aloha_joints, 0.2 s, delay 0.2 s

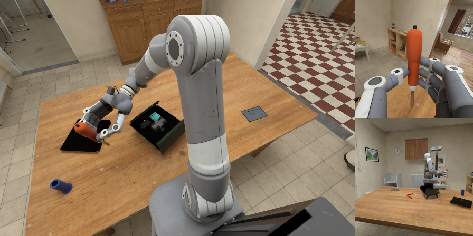R joints 13 25 23 112 16 116 -93, 393 269 325, -57 79 -22, 79 61 13, 22, tips 0 -24 175, 30 21 177, 0 20 178, -30 21 178. Torso joints 672. Base. Camera 8 125 775, 56 -26 -79, -42 -91 0
[0.235, 0.435, 0.399, 1.953, 0.278, 2.018, -1.630, 0.14, 0.000, -0.024, 0.175, 0.030, 0.021, 0.177, 0.000, 0.020, 0.178, -0.030, 0.021, 0.178, 0.672, 0.000, 0.000, 0.000]

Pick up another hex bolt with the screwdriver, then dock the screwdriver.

[0.020, 0.611, 0.430, 1.743, 0.320, 2.012, -1.483, 0.05, 0.000, -0.003, 0.166, 0.030, 0.010, 0.173, 0.000, 0.007, 0.173, -0.030, 0.008, 0.174, 0.672, 0.000, 0.000, 0.000]
